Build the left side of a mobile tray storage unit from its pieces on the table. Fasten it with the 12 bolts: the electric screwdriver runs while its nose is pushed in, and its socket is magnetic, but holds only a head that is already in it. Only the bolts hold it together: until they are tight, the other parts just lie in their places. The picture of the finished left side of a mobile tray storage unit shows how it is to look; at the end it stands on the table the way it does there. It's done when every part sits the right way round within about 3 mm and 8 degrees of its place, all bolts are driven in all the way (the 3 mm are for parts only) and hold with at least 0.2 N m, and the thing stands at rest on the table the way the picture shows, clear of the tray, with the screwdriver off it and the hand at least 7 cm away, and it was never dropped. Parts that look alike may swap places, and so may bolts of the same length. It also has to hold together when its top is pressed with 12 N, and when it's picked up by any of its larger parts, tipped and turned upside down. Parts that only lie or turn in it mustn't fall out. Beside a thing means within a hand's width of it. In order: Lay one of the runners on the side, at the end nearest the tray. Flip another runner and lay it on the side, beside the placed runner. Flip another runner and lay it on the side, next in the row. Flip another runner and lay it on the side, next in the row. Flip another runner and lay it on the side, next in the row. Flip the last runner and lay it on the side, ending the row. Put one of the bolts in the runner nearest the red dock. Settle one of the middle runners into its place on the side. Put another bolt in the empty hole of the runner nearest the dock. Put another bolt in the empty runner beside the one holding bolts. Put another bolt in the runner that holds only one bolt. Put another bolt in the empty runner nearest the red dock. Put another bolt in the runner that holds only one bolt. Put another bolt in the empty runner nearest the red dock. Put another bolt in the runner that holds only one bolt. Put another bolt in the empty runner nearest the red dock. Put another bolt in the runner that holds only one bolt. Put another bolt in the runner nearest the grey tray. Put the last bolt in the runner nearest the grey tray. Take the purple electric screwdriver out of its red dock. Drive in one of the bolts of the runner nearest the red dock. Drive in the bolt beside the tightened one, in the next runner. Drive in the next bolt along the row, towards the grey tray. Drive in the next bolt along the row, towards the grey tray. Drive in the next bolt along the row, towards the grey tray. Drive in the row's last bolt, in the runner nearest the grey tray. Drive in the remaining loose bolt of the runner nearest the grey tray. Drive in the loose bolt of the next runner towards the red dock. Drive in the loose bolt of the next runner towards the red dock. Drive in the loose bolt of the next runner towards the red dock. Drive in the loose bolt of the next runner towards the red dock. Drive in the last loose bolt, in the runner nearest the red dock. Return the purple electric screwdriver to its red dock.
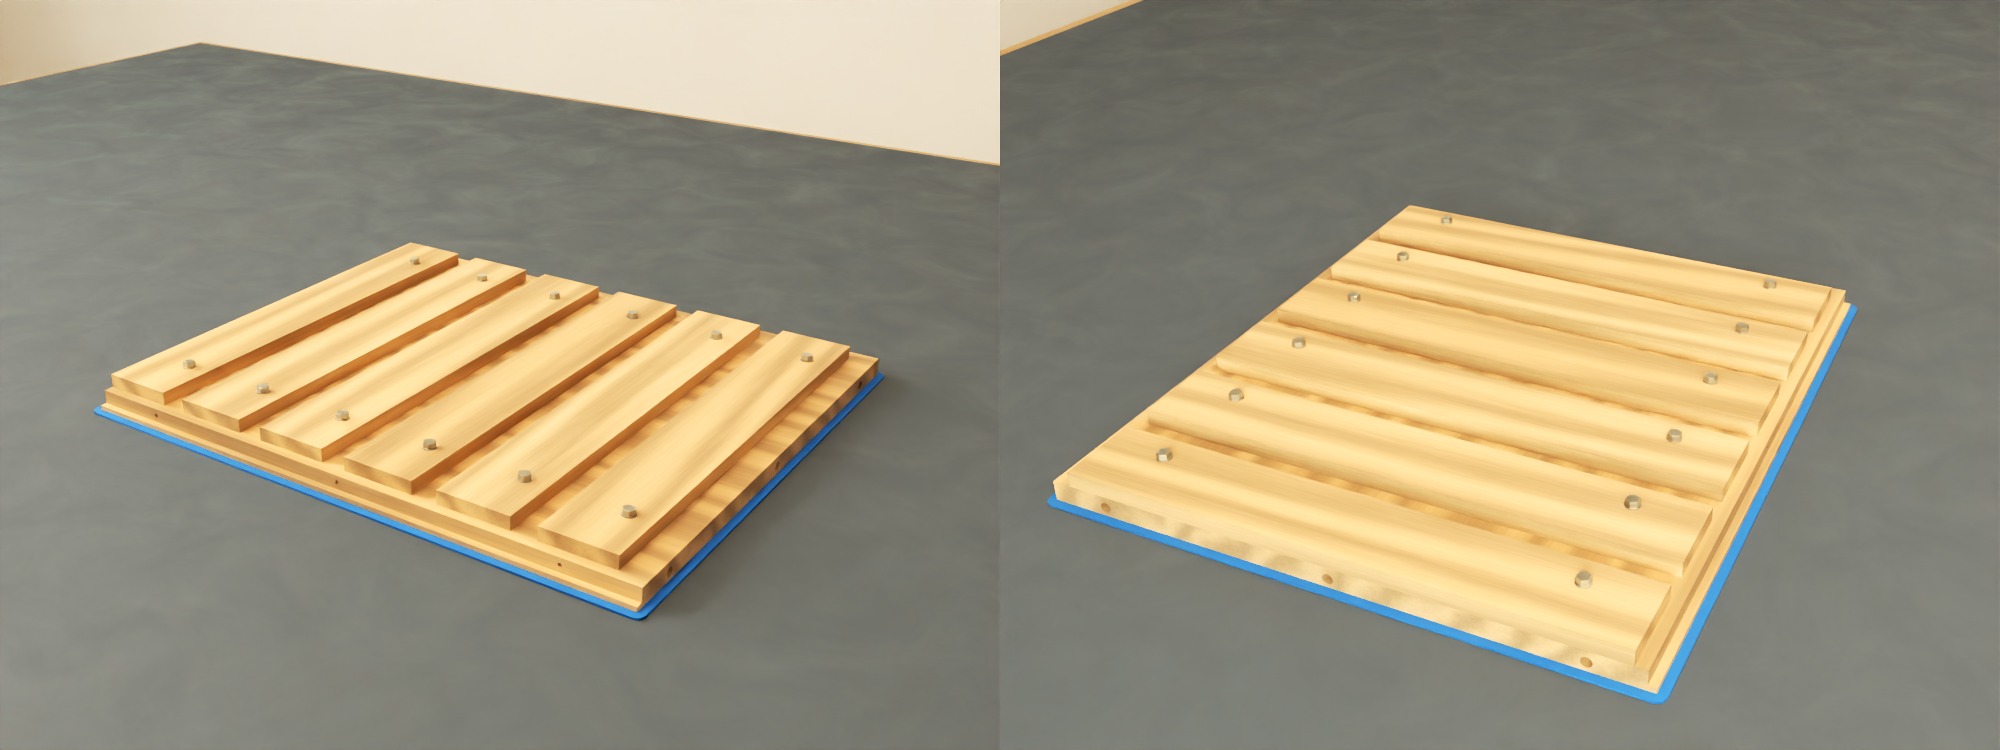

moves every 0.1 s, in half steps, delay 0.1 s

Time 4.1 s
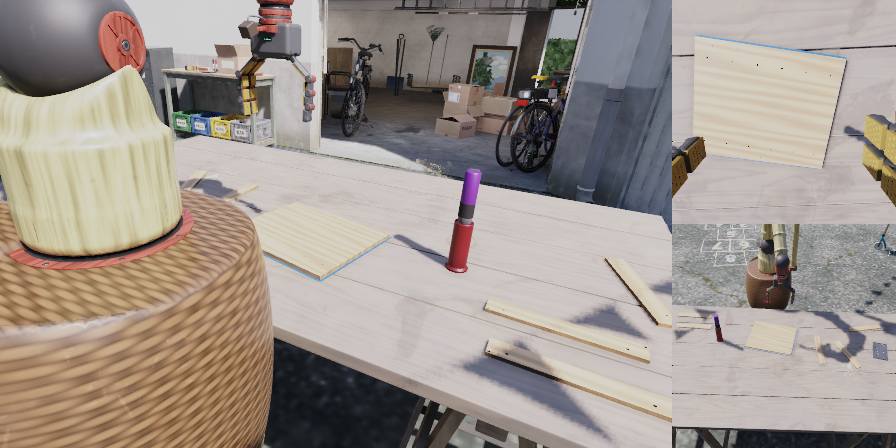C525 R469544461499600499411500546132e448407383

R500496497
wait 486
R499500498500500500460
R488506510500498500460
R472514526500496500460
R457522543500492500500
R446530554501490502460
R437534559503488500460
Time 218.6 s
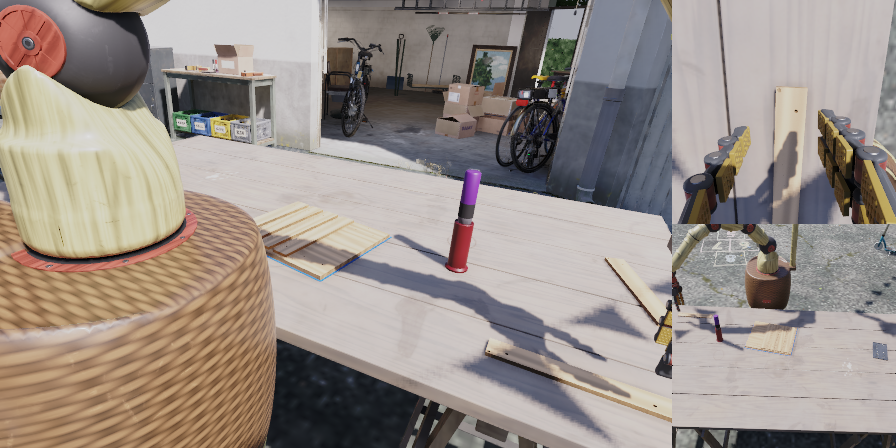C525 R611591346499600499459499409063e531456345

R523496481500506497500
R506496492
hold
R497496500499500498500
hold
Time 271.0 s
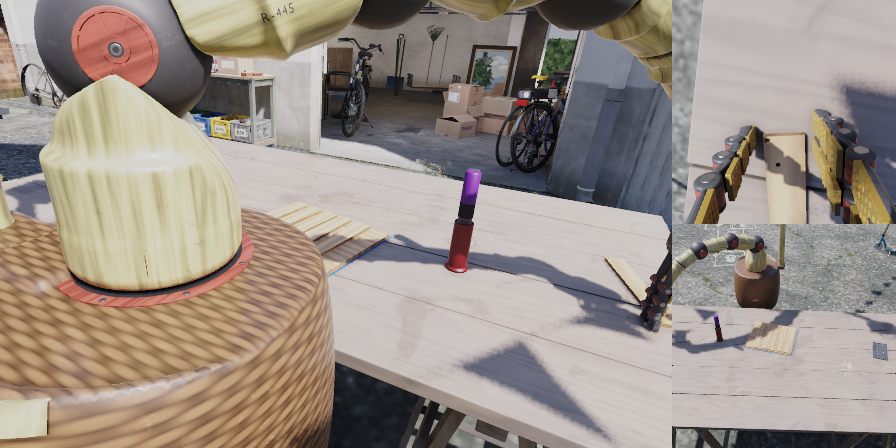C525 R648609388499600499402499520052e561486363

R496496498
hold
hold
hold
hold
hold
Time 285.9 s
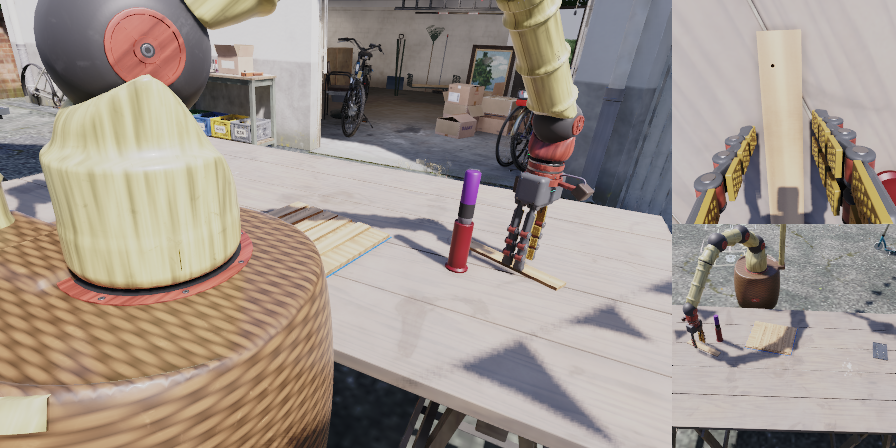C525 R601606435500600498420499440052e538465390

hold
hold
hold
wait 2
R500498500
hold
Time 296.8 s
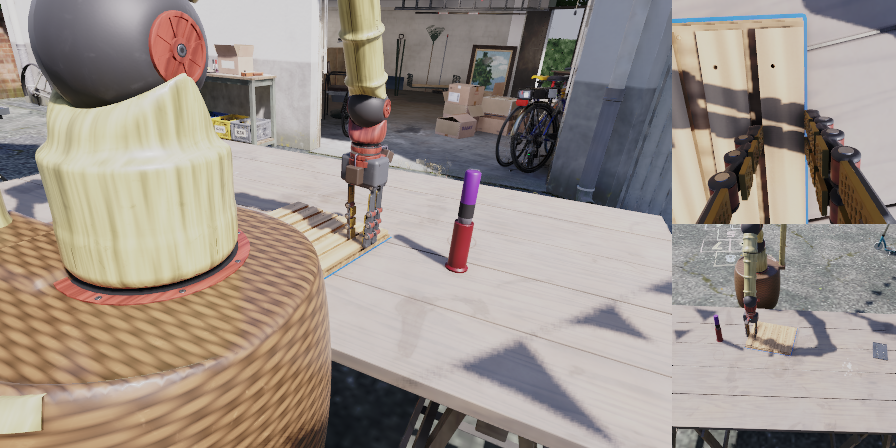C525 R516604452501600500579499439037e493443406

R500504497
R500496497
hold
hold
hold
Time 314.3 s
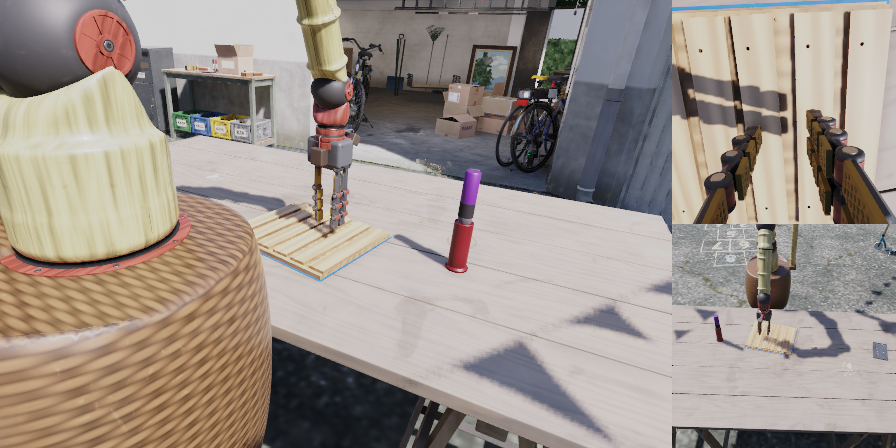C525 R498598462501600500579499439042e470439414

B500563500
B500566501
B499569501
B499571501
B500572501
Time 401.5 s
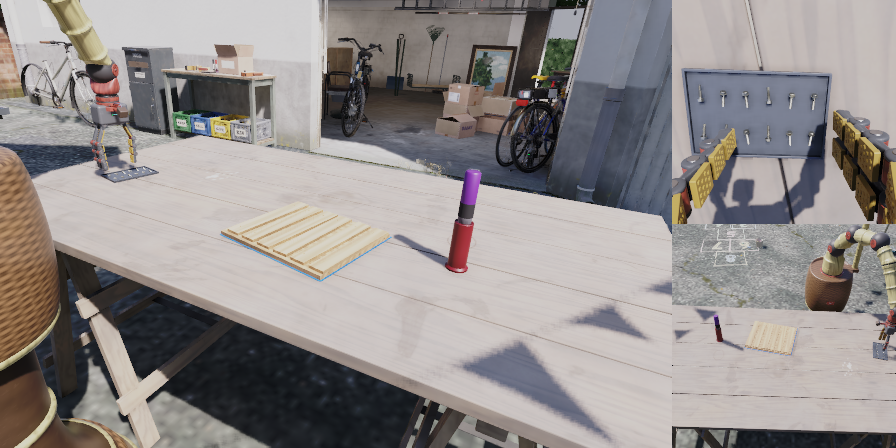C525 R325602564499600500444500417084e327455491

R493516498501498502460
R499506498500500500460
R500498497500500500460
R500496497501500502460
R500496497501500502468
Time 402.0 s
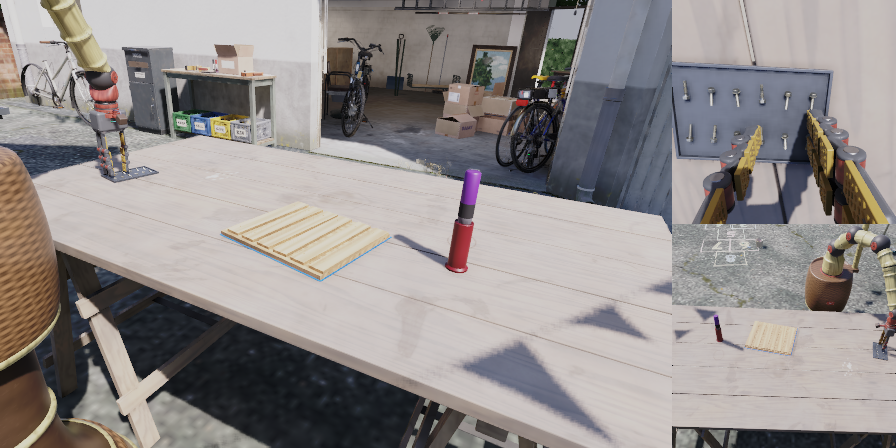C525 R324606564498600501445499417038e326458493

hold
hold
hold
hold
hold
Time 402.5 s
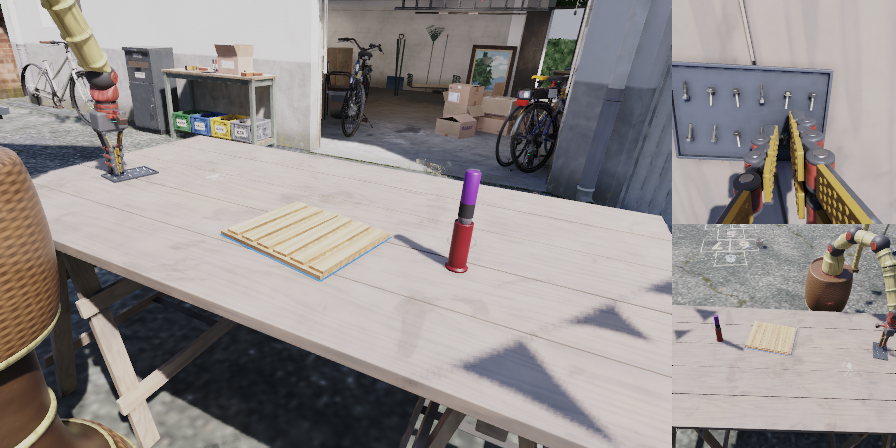C525 R324606564498600501445499417011e326458493

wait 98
R500498497
R502502496
R501504494
R499504496
R499502498
R500502500
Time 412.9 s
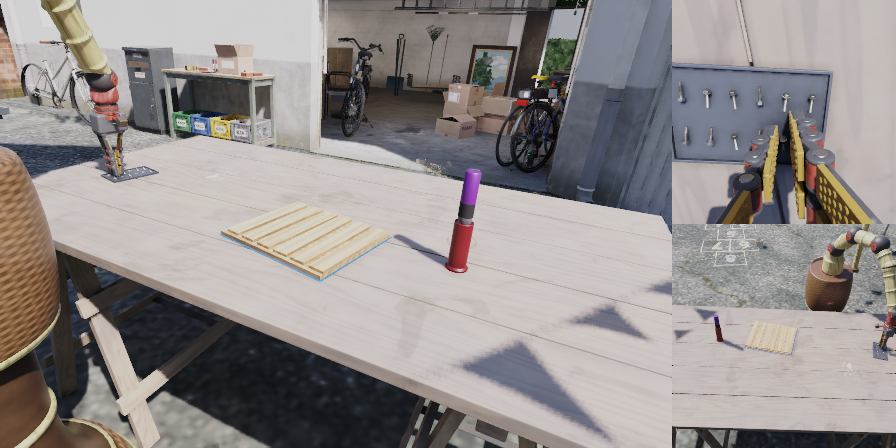C525 R324607564498600501445499417011e326459493

R502502499
R502502496
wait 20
R500498497500500500496
hold
hold
hold
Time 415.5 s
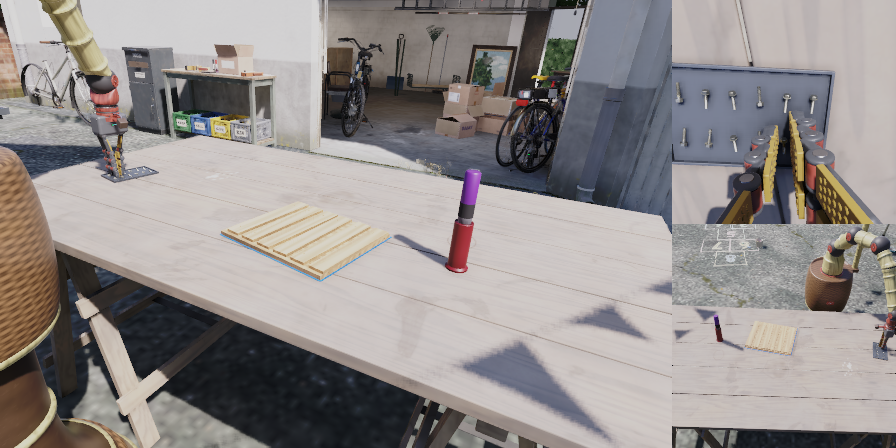C525 R324608564498600501445499417011e326460493

hold
hold
R502494499
R502484499499500498500
R497474500498500494500
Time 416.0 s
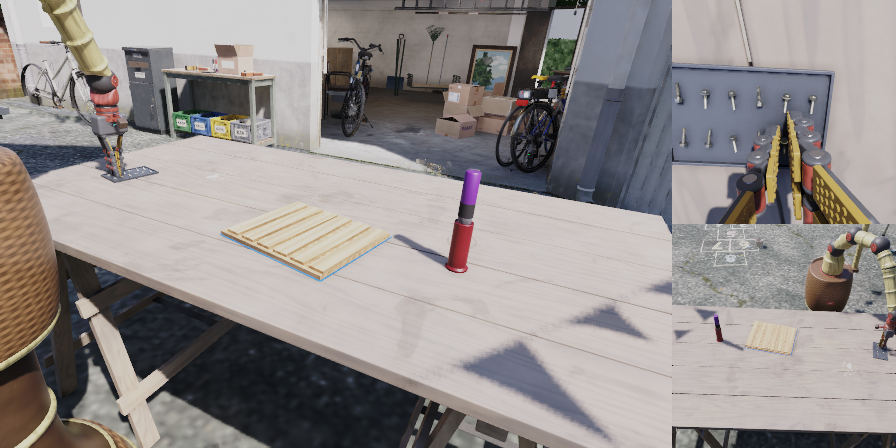C525 R324608564498600501445499417007e326460493

R488474507490502485500
R482482512480502472500
R480490519474502462500
R478494521473504457500
R480494519474504459500
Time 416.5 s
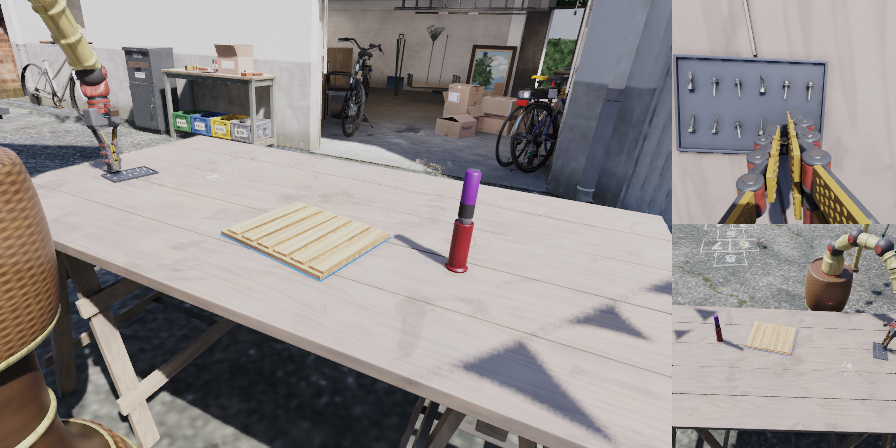C525 R321604567515598488444499417007e317465497

R481494515477502465500
R489502509484502474500
R497510503491502486500
hold
hold
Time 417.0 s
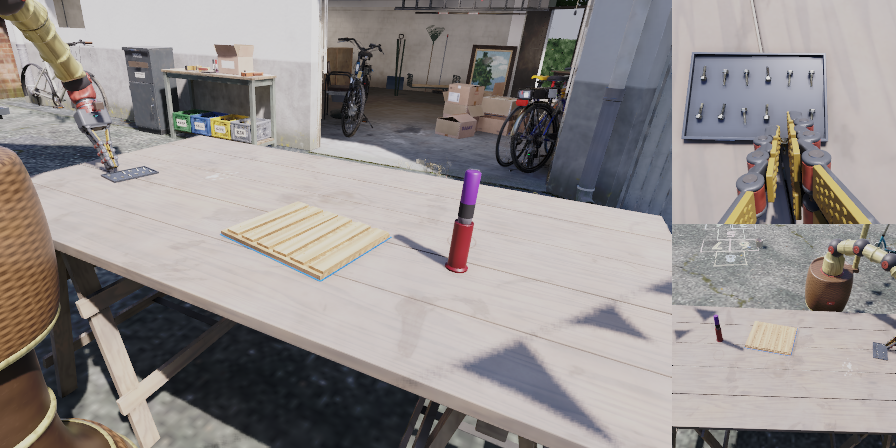C525 R316605571539587470441499419007e306486504

hold
hold
hold
hold
hold
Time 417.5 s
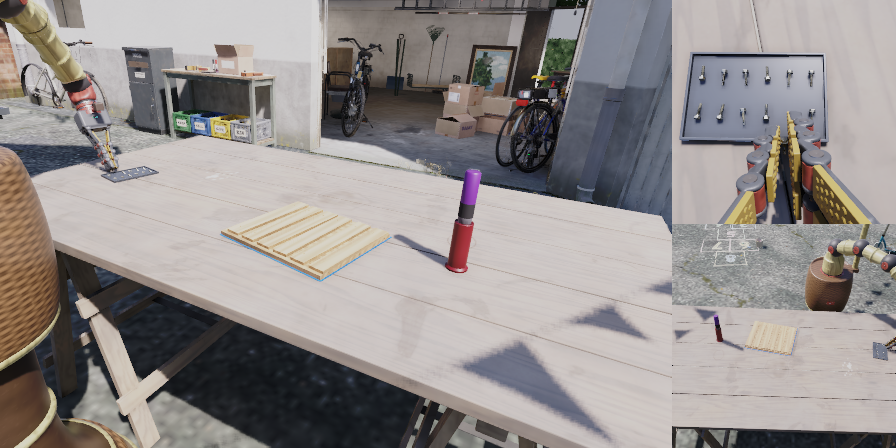C525 R316605571540587470441499419007e306487504

hold
hold
hold
hold
hold
hold
hold
hold
R500496497
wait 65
R502500496
R503504495
R503504495
R502502496
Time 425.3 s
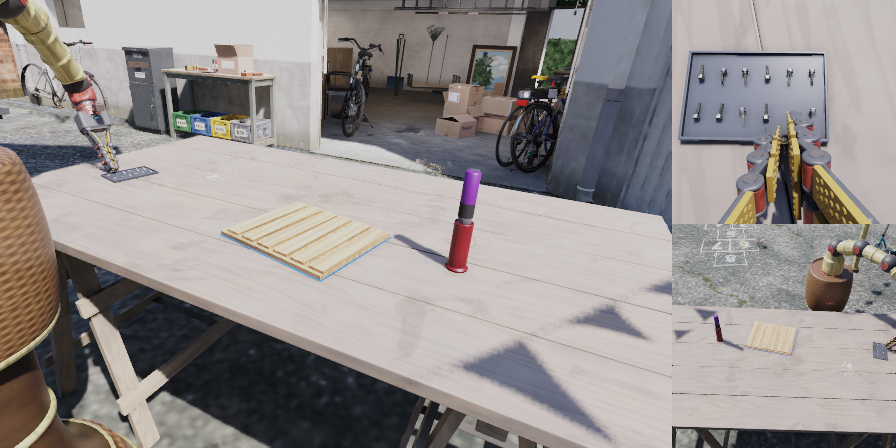C525 R317606571540587470441499419007e306487504

R500500497
R500500497
hold
hold
hold
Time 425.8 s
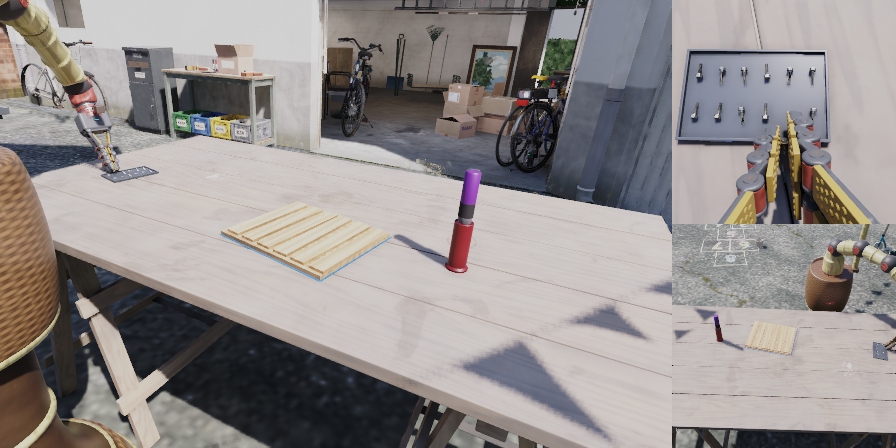C525 R317607571540587470441499419007e306488504

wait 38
R503498497500500500505
hold
hold
hold
hold
R501494494
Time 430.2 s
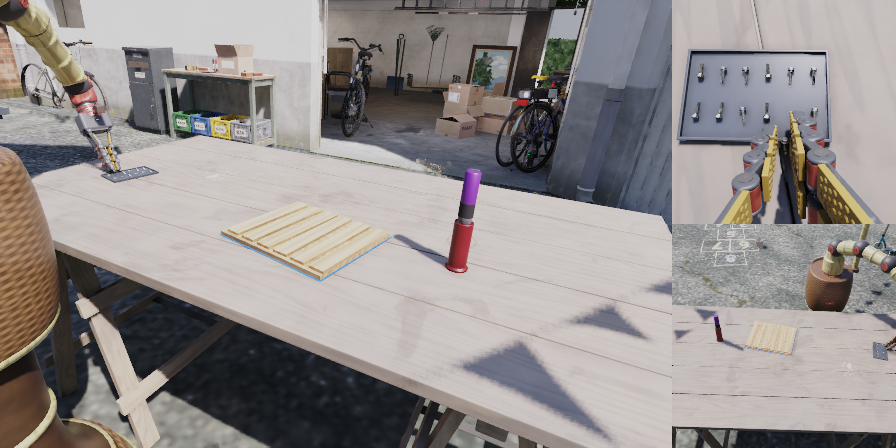C525 R317607571540587470441499419011e306489505

R501488494
R503486495506500508500
R506486495516500520500
R506490492524500532500
R505492491529500541500
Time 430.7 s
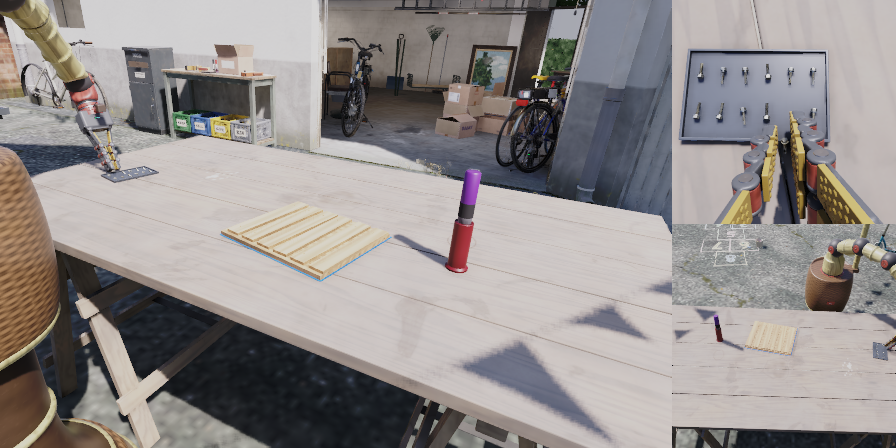C525 R317606571534591475441499419012e309481503

R504494492531500544500
R506496495532500546500
R506498495529502541500
R509498495525502534500
R506496498516500523500
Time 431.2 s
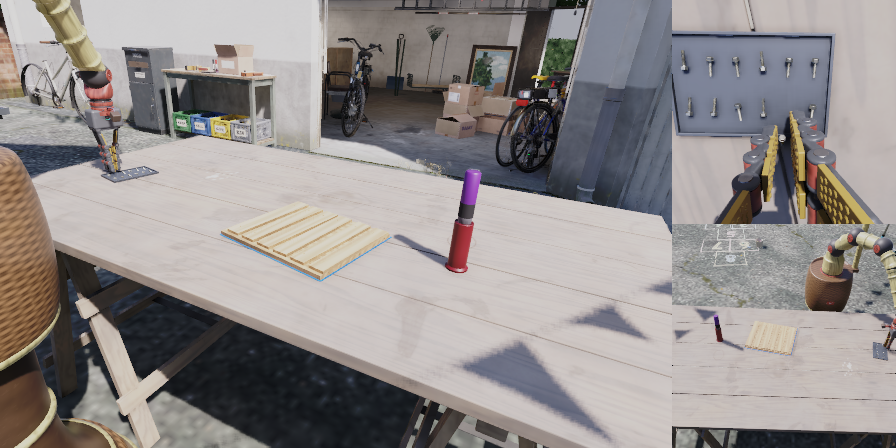C525 R318606569498600501441499419012e323461494

hold
hold
hold
hold
hold
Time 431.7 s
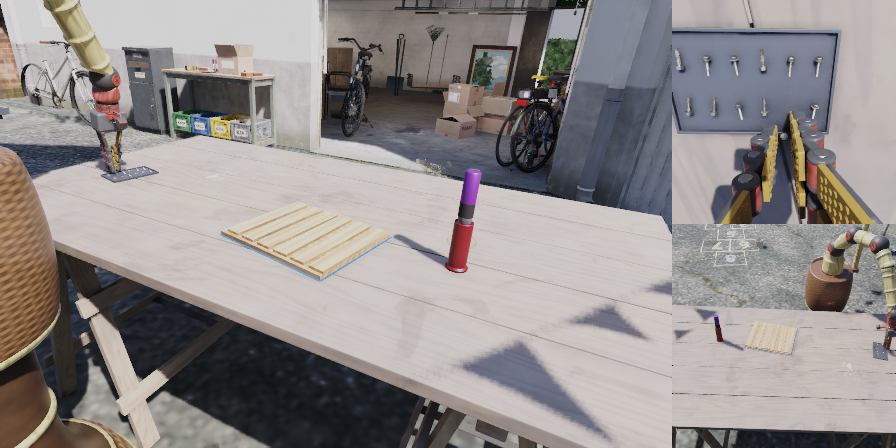C525 R319606569488599508441499419012e327459493

hold
hold
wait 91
R502500496
R502504496
R502504496
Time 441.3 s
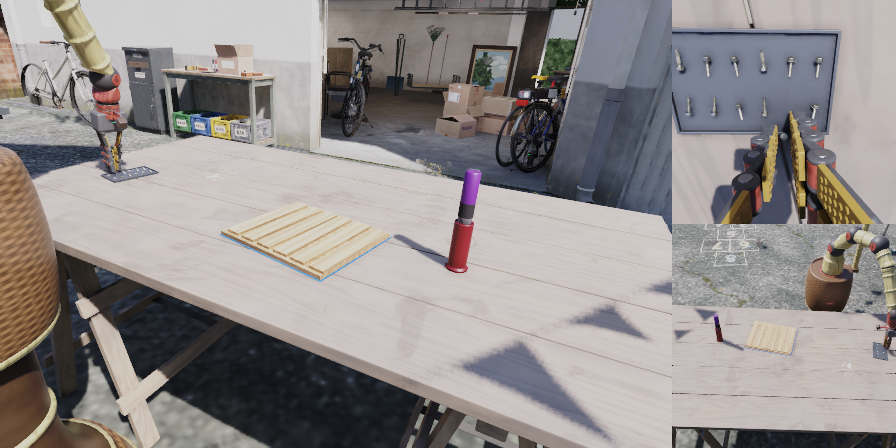C525 R319606569488599508441499419012e327459493

R500502497
R500502497
hold
R500500497
R500500497
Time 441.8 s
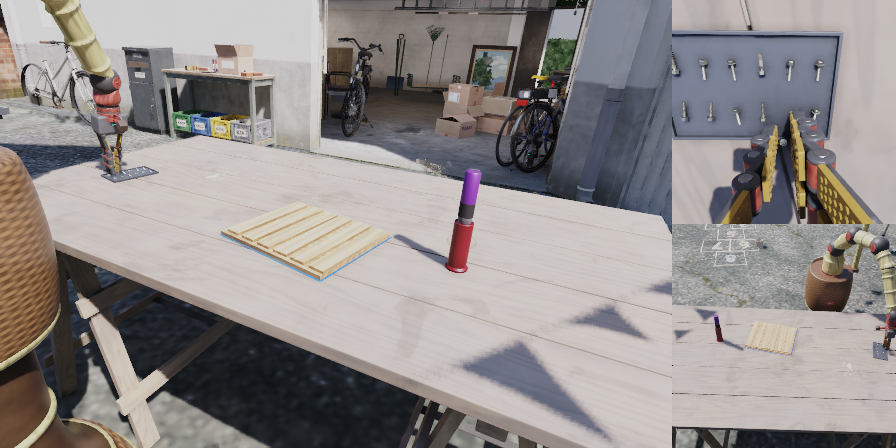C525 R319608569488599508441499419012e327460493

hold
hold
hold
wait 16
R500500497500500500497
hold
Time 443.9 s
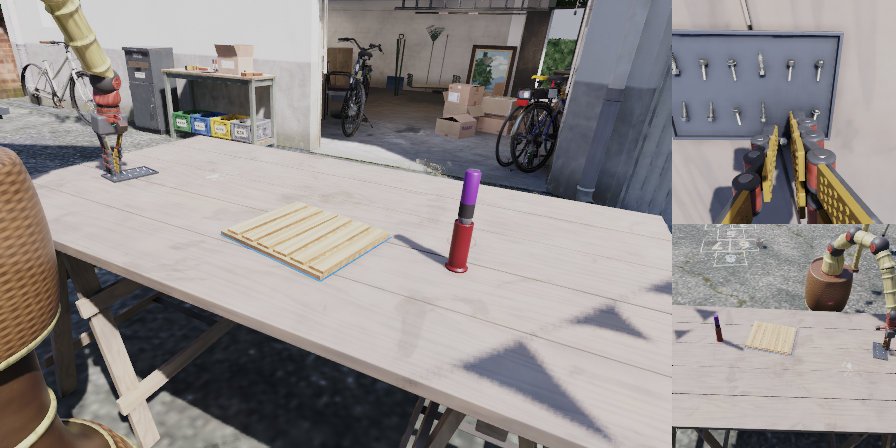C525 R319608569488599508441499419012e327460493

hold
R500500497500500500507
hold
hold
R499500496500500500495
hold
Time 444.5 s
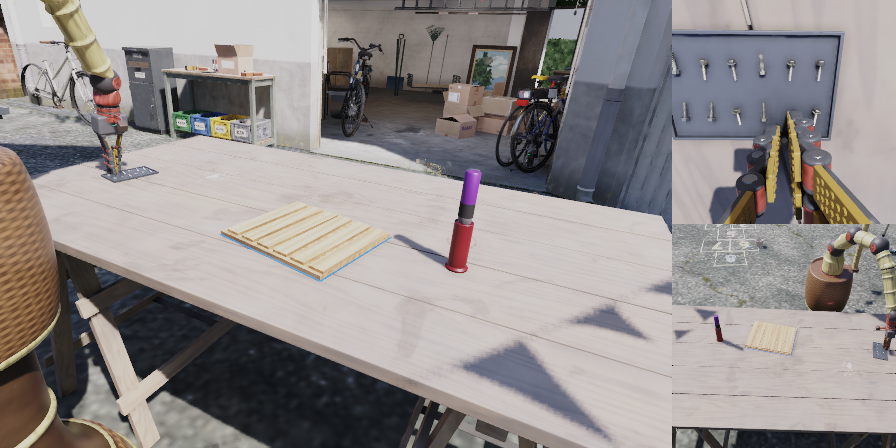C525 R319608569488599508441499419007e327461493

hold
hold
hold
hold
hold
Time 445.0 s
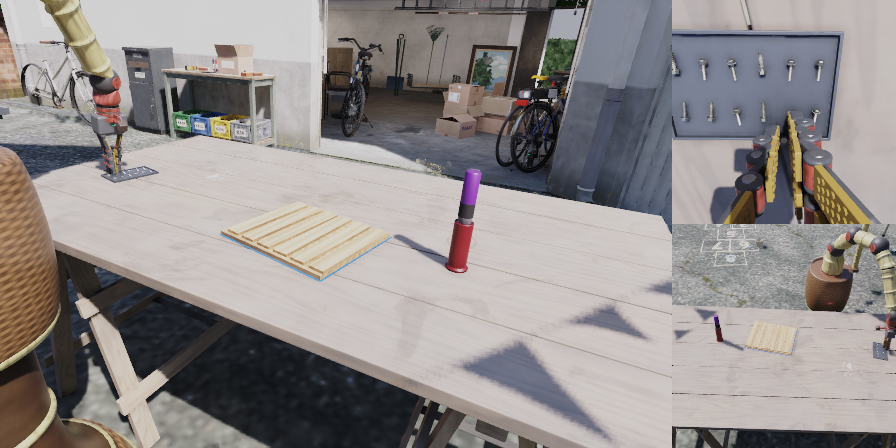C525 R319608569488599508441499419008e327461493

hold
hold
hold
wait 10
R502492496
R502478496
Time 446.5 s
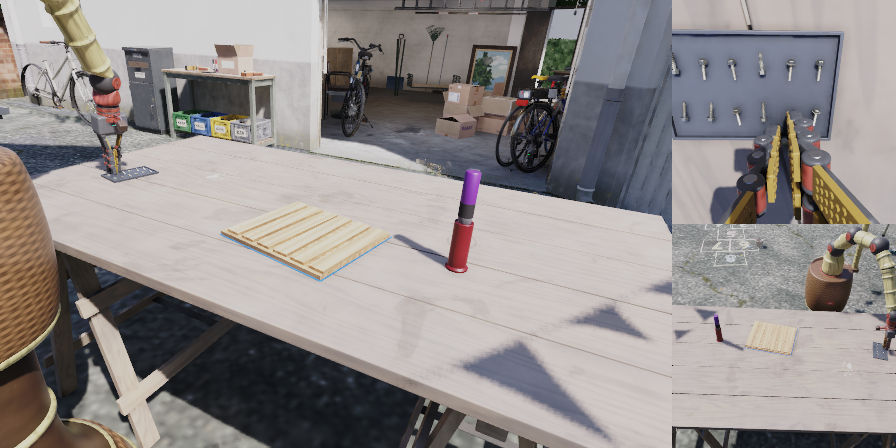C525 R319608569488599508441499419006e327461493

R512462493
R527448486
R545442476
R560438469499500498500
R574446460495502497500
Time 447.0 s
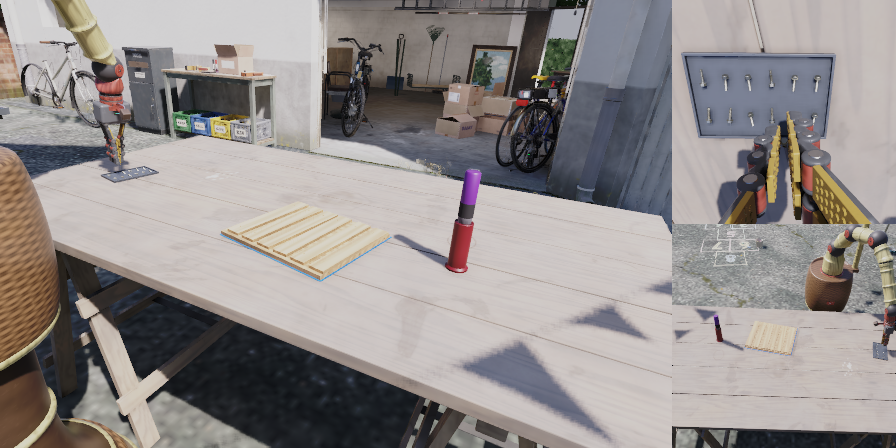C525 R326597566488599508441500419006e330453489

R585464456492502494500
R593480455491502492500
R595488456490502490500
R597492454491502489500
R596496450491504489500
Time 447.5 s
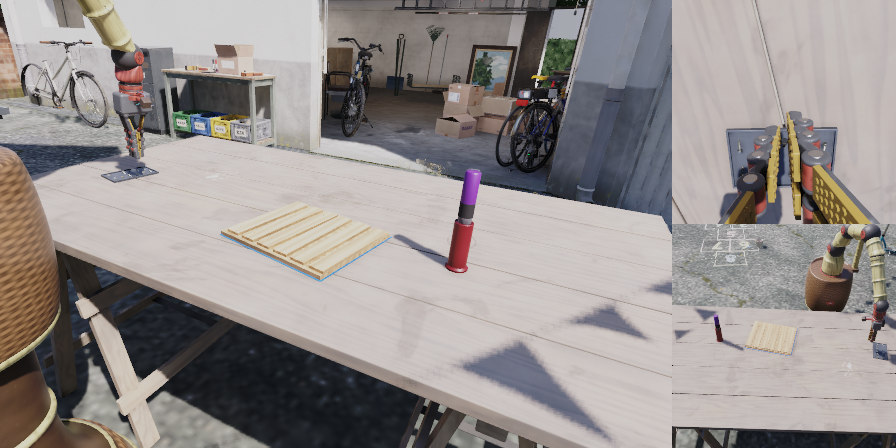C525 R349590555494600502440498420006e340444482

R596498447491504489500
R598498449488502489500
R599500450488502489500
R600502452488504489500
R597502451491504489500
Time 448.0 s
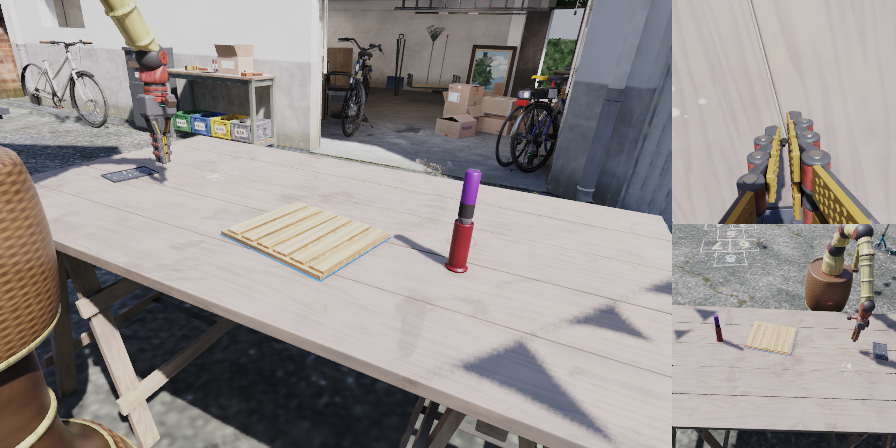C525 R375590542502600493437496422006e351443479

R593498455491502489500
R591498454488502489500
R594498451488504489500
R597498451490504490500
R597498451491502489500
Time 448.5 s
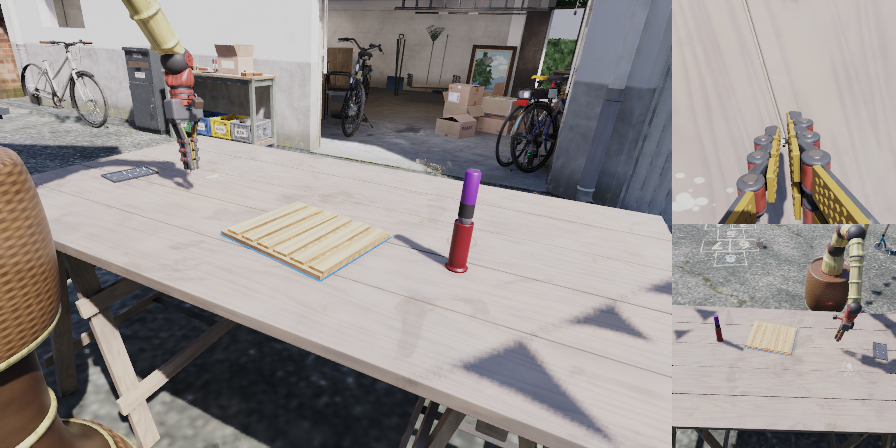C525 R399591530510598484435494424006e362445476

R596498450491502489500
R593498447488504489500
R595496448488504489500
R596496453488504489500
R598494456491504489500
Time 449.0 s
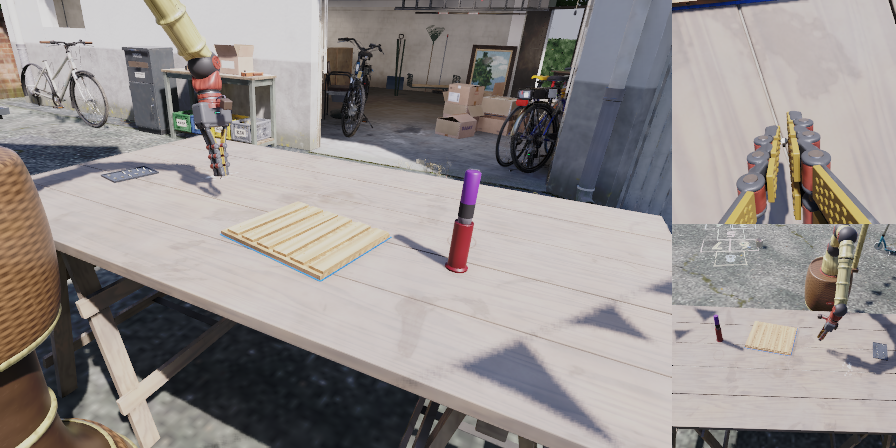C525 R424590517517595475432493427006e373447473

R598496456490502490500
R597498454490502490500
R594502451488504489500
R596500453490504488500
R594498454491502489500
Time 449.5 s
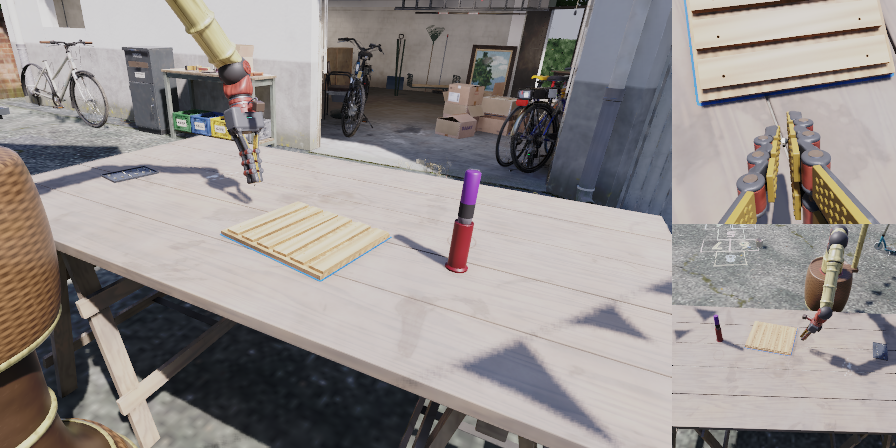C525 R450590505523591466429491430006e385453470

R594496454490502490500
R595494456488504489500
R593498455488504489500
R590500455490502490500
R587502452490502490500
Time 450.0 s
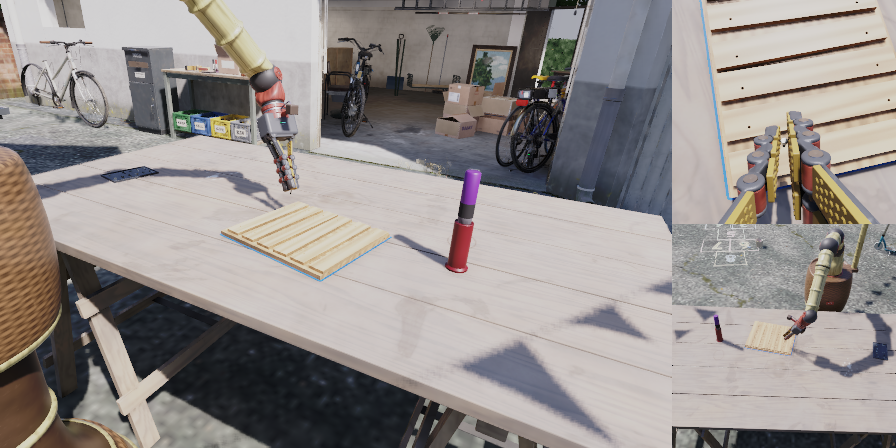C525 R475590494528586457426490433006e396462467

R589498451490504488500
R590496452490504488500
R590496455490502490500
R584500457491502492500
R575508462494502492500
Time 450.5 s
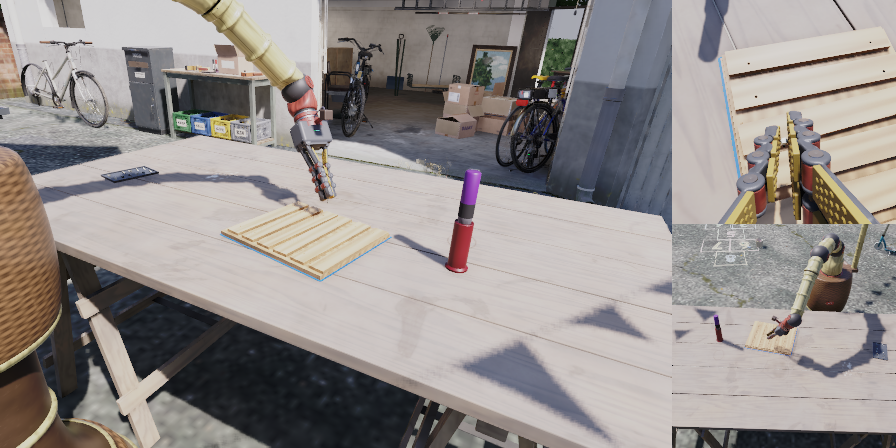C525 R499591481532579448423490436006e408474463

R564514468495500494500
R555522473496500495500
R546522478
R536520481
R523510487
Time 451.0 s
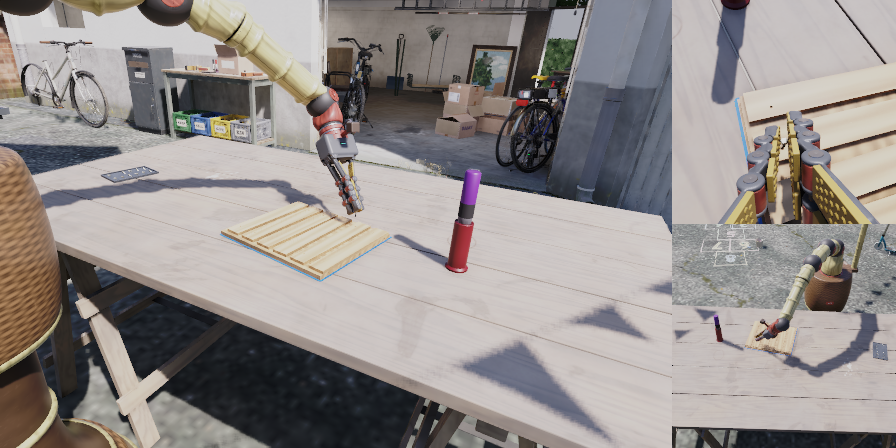C525 R515596474534577445422490438006e416488460

R506504492
hold
hold
hold
hold
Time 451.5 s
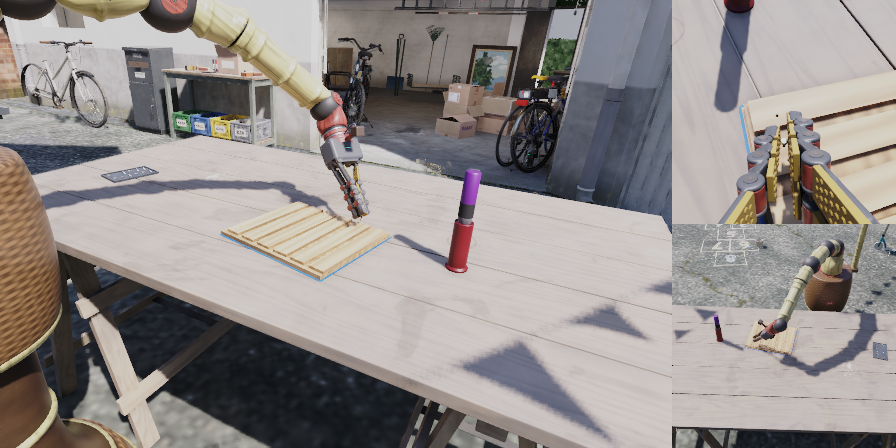C525 R517597473534576446423490437006e417491459

R497496500
hold
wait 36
R497496497
R507496489
R516496479
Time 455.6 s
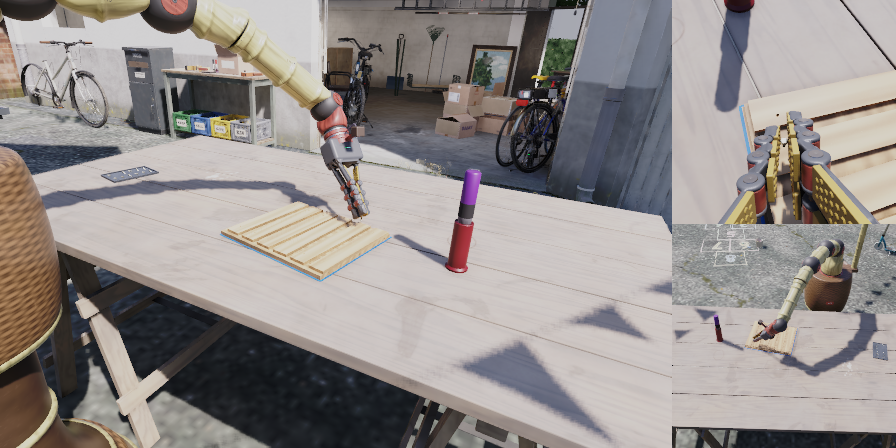C525 R517598473534576446423490437006e417491459

R524496473
R530498470
R524502475
R513508481
R505504491
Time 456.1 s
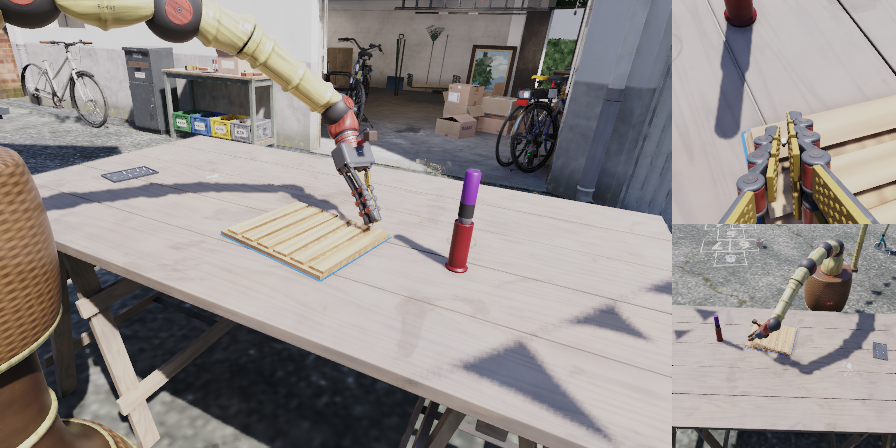C525 R524599466534577446422490438006e421495455

R499504496
hold
hold
hold
hold
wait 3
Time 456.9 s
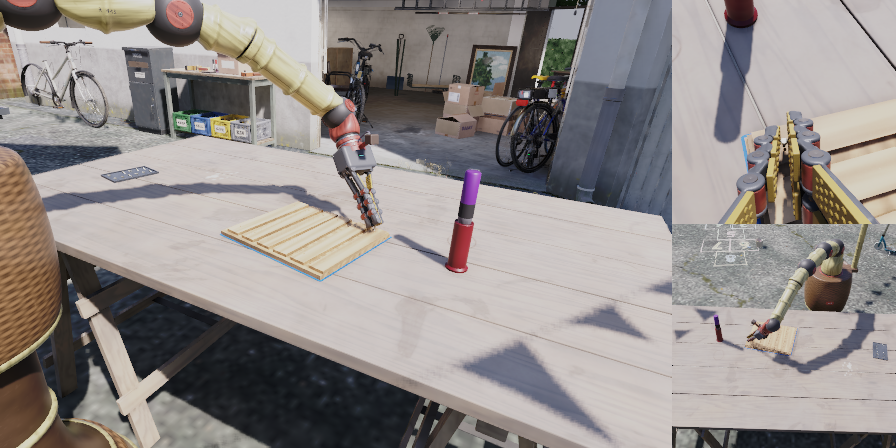C525 R525600466534577446423490437006e421497454

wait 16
R496496498
R494496499
hold
R494498499
R494500499
R494500499
hold
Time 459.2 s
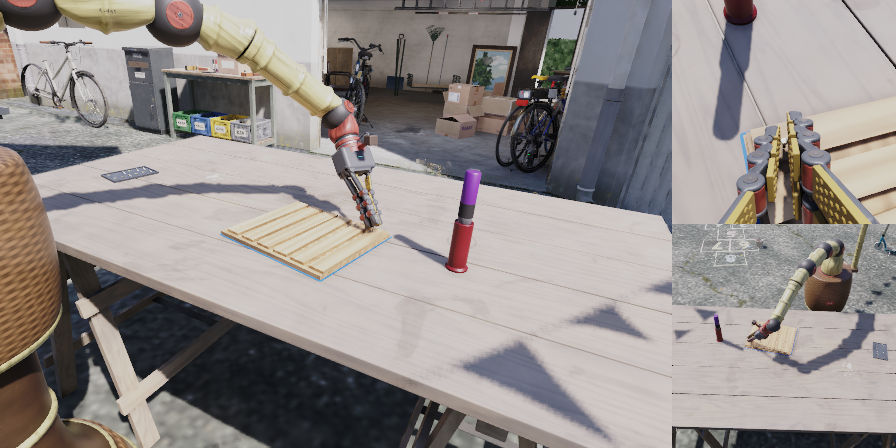C525 R524601466534577446423490437006e421497455

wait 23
R496496498
R495498497
hold
hold
R496498498
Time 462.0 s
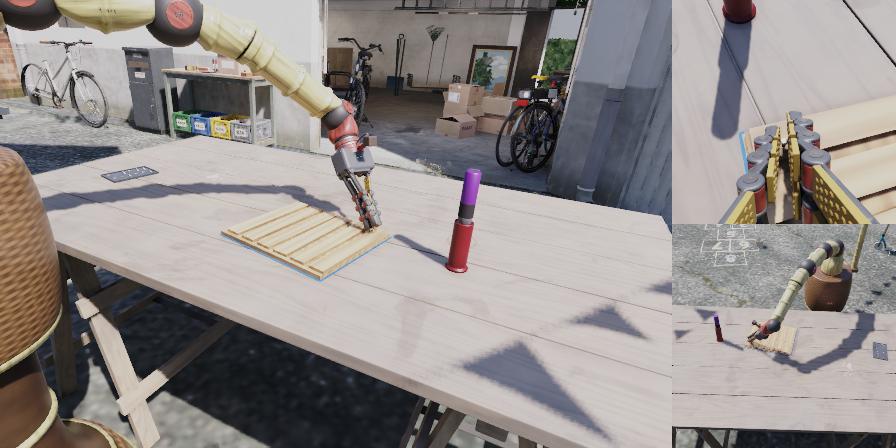C525 R524601466534577446423490437006e421497455

hold
R496500498
R497498497
R497498497
R497500497
hold
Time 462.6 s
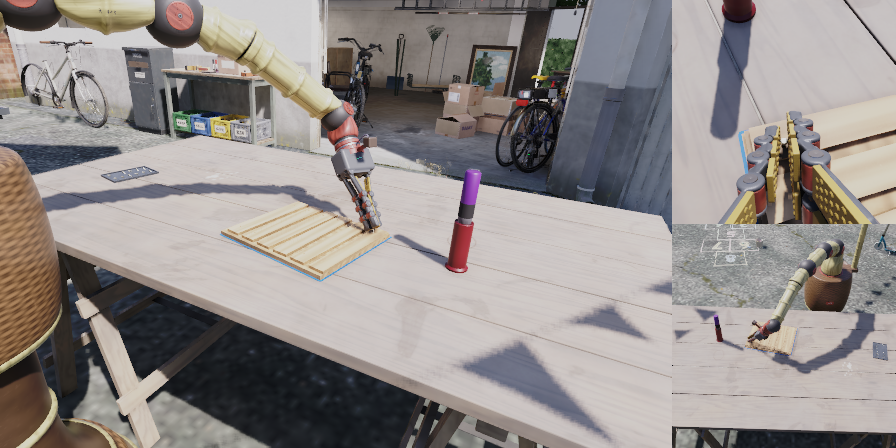C525 R524602466534577446423490437006e421497455

R496502498
hold
R496496498
hold
hold
hold
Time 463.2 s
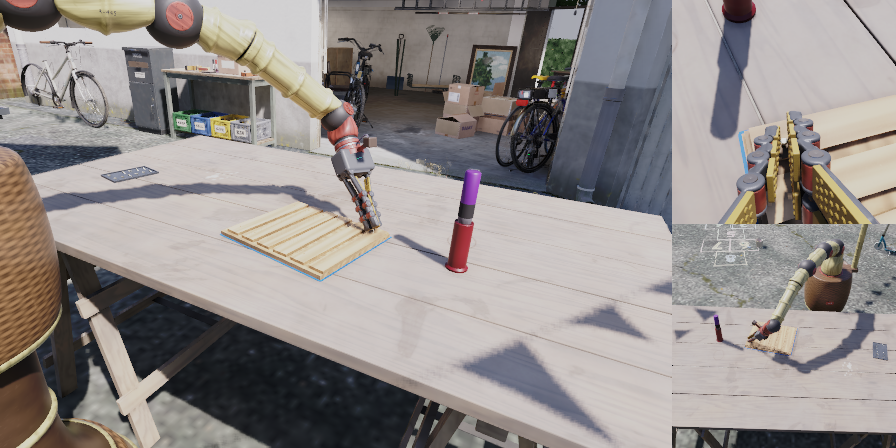C525 R524602466534576445423490437006e421497455

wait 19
R497496497
R497492497
R497488497
hold
hold
R497498500
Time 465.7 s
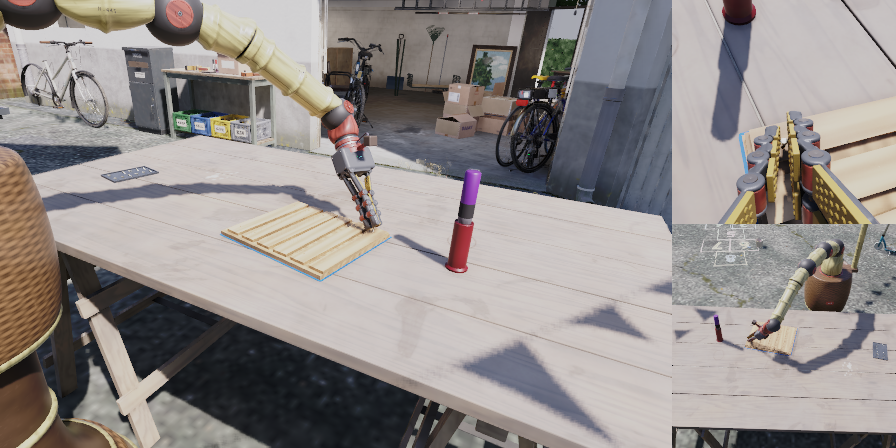C525 R524601465534577446423490437006e421496455

R497498500
R496498498
R496498498
hold
R497498500
